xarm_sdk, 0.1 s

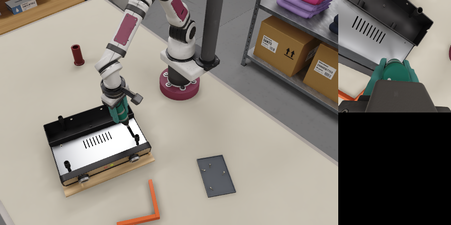R 358 95 174, -11 -11 -99, -97 -21 13, 35. Camera 692 695 970, -44 -48 -76, -75 66 1
arm.set_servo_cartesian([357.8, 95.2, 173.8, 172.3, -4.8, -77.4])
arm.set_gripper_position(368)

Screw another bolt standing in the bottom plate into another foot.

arm.set_servo_cartesian([357.1, 96.8, 175.2, 172.3, -4.7, -77.4])
arm.set_gripper_position(0)
